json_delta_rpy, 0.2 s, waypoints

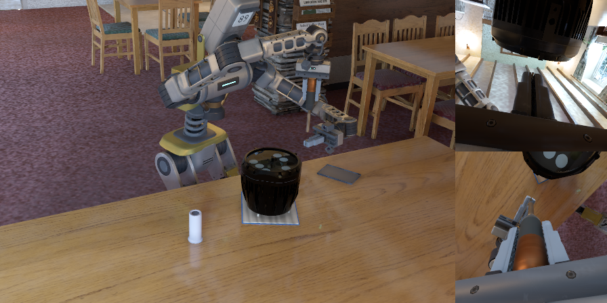R 450 45 383, 0 0 -100, -87 -49 -1, 31. L 453 53 206, -20 -98 -8, 98 -20 0, 3. Base. Camera 1382 -1405 991, -60 67 -44, 74 68 2

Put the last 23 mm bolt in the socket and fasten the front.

{"right": {"position": {"x": 0.8, "y": -0.6, "z": -14.0}, "grip": 0.00}, "left": {"position": {"x": -0.4, "y": -0.1, "z": 0.3}, "grip": 0.05}, "base": {"forward": -0.1, "left": 0.0, "turn_left": 0.0}}
